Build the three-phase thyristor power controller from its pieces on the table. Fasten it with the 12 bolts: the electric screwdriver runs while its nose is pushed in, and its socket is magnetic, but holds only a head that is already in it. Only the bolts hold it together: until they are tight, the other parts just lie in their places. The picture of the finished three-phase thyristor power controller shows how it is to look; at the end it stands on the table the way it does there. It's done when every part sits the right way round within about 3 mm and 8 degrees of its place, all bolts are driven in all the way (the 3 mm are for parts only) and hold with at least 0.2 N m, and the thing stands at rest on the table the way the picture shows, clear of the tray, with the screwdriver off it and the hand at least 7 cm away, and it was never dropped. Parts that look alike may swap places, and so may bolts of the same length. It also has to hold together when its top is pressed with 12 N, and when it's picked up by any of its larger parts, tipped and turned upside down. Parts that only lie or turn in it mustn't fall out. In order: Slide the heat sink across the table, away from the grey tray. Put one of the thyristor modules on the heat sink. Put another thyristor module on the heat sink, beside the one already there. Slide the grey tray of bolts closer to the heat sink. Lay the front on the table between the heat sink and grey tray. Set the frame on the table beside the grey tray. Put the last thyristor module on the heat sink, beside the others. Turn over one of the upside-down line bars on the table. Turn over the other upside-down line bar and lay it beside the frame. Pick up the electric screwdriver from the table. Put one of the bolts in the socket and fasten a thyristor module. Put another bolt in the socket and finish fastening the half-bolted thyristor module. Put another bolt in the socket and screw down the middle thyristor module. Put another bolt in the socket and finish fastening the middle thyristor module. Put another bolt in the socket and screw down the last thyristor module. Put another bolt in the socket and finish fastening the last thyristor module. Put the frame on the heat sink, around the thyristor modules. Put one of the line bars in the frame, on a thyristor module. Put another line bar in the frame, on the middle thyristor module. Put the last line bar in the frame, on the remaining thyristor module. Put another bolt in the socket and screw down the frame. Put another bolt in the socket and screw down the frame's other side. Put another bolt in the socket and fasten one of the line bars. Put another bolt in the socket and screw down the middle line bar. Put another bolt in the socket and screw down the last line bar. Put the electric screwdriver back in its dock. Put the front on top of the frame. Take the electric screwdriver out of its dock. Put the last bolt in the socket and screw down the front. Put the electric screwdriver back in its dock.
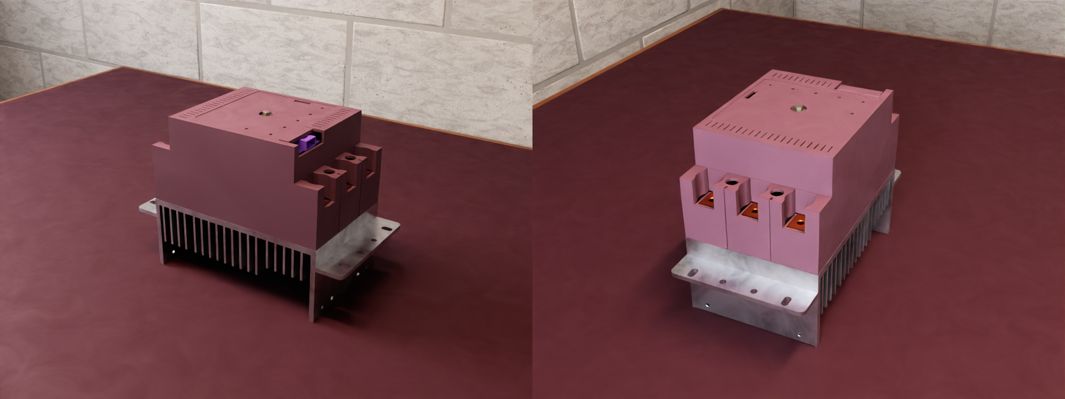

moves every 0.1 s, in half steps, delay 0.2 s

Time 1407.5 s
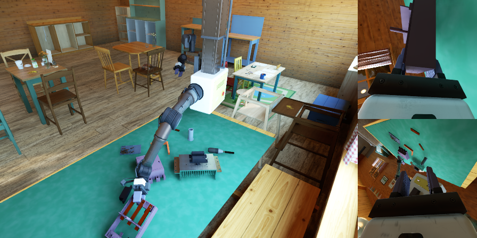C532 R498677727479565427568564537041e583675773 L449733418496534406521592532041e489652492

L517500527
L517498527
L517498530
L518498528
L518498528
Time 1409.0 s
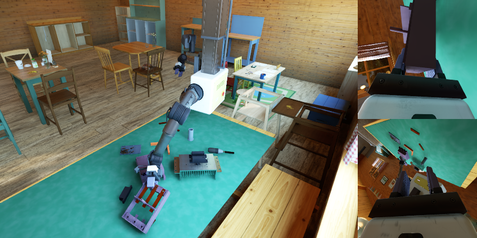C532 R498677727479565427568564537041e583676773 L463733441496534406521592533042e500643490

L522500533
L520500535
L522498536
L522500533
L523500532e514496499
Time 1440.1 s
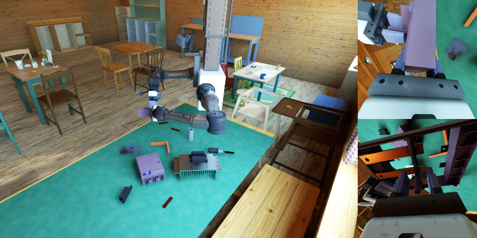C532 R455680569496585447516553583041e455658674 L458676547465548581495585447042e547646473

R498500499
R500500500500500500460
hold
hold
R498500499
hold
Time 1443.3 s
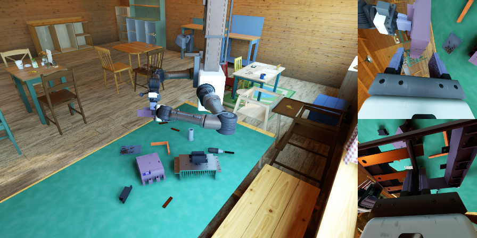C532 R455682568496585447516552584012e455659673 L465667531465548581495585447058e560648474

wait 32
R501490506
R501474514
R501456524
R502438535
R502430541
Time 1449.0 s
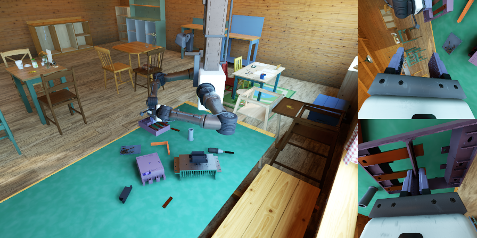C532 R450734608500600498428502569012e457673689 L465667531465548581495585447058e560648474

R500518500
R500508500
hold
hold
hold
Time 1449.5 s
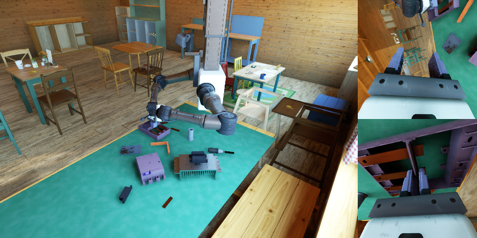C532 R449744609500600500425500566012e458678688 L465667531465548581495585447058e560648474

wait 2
R500502500500500500529
R499504502
R497494500
R497476500
R496446499
R498422499
R501428498
R503462500
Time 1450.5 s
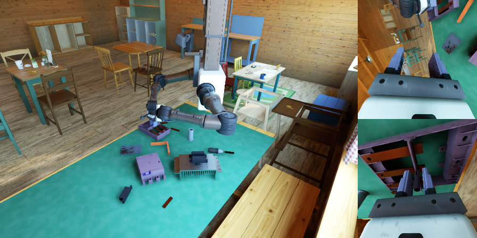C532 R449740609500600500425500566025e457675689 L465667531465548581495585447058e560648474

hold
hold
hold
hold
hold
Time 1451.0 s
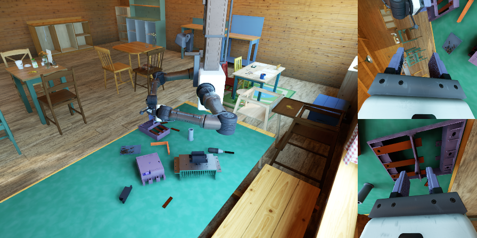C532 R449729609500600500425500567041e456670690 L465667531465548581495585447058e560648474

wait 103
L495502493501496496488
L481506482501488483500e487510497
L467512468503476468500
L455516455503466456500
L448520447504458451500
L445520444505454450500
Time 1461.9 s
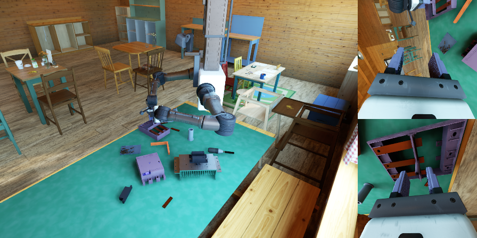C532 R449729609500600500425500566041e456671690 L462668529465550579505585448058e557649474

L448520444504452451500
L451520444506450453500
L454520443507448454500
L455520445507446457500
L457522446506444458500
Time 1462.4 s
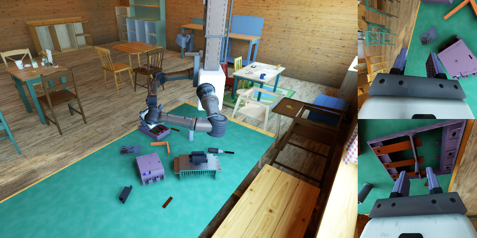C532 R449729609500600500425500566041e456671690 L448673513461565565564570469046e547651473

L460524448508444460500
L461524450509442461500
L463522451509442464500
L466522451511442465500
L467526452510440466500
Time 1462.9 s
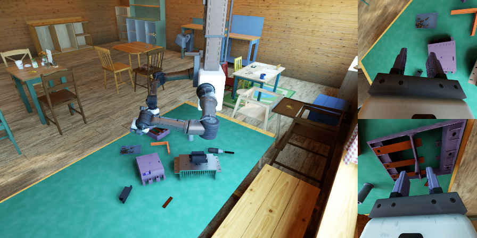C532 R449729609500600500425500566041e456671690 L436679499459576550590541513046e537654473

L470526454511440468500
L473528454510438469500
L476528454510438469500
L479528457510438472500
L482530456510436472500
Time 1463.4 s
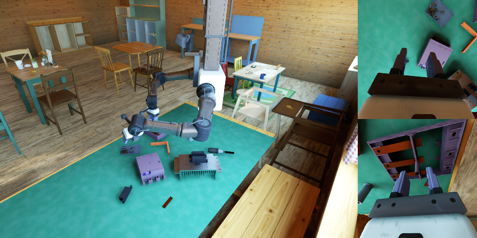C532 R449729609500600500425500566041e456671690 L428686486460584536577510563046e528658475

L485532456509436474500
L486532457509436474500
L488532459508436475500
L491534461508436478500
L494536464508436478500
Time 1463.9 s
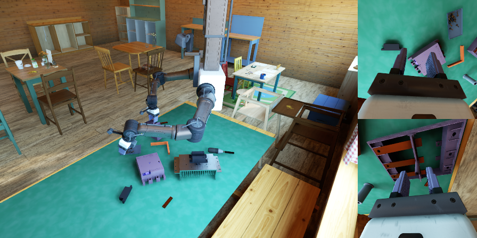C532 R449729609500600500425500566041e456671690 L424693475465591523535490593046e520661477

L499536463506436477500
L500536466505434478500
L501536467504434480500
L504538470504434480500
L507538472504434480500
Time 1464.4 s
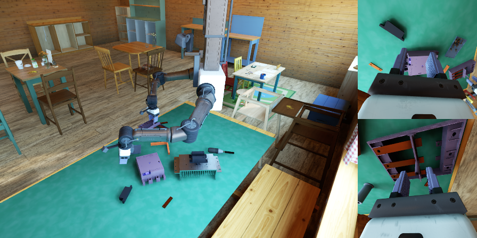C532 R449729609500600500425500566041e456671690 L422703464475596511469481593046e513664480

L509540474503434481500
L512542476501434480500e480506509
Re498492496 L515544479498434480500
R500500500 L515536482498438483500e481508510
L511530486499450486500
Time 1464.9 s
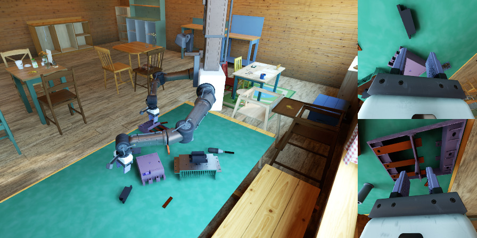C532 R449729609500600500425500566041e456671690 L424712458488599504423488562046e506667483

L509526492499466489500
L505510497
L501504498498496499500
hold
L500500500
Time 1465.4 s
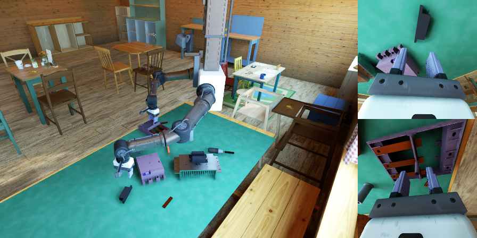C532 R449729609500600500425500566041e456670690 L427721454500600500403500523046e502669485

hold
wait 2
R500496500
R502476501
R500452503
R500426503
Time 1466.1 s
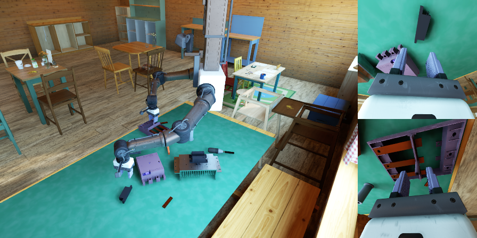C532 R449729609500600500425500566041e456670690 L427721454500600500403500523046e503669485

R499410504503500500500
R499402502
R497406500500500500500
R497420500
R499438502e500460500
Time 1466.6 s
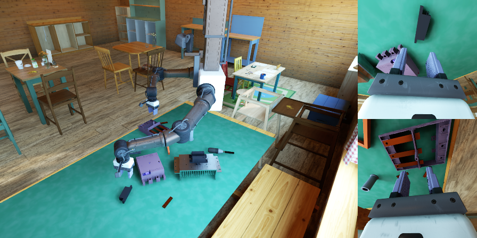C532 R449712610500600501425499566041e455659691 L427721454500600500403500523046e503669485

R500466500 Le500500500
Re501488498
hold
hold
hold
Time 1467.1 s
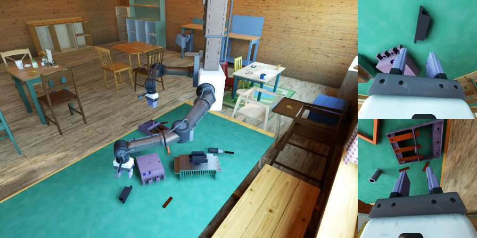C532 R449697610500600501425500566041e455652691 L427721454500600500403500523046e502670485

hold
R500508500 L500508500
R500522500e500522500 L500522500e500518500
R500538500e500540500 L500538500e500536500
R502552501e500554500 L502550501e501552498
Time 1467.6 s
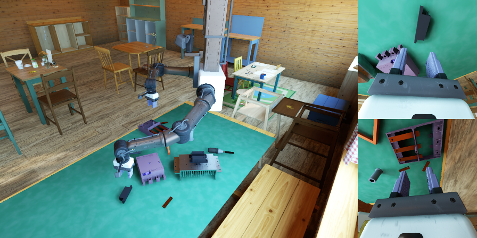C532 R449697610500600500425499566041e455651691 L427721454500600500403500523046e503670485

R502556501e500558500 L502556501e501558498
R500558500e500558500 L500558500e500558500
R498552499e500552500 L498552499e501552498
R498542499 L498540499e501542498
R500524500 L500526500
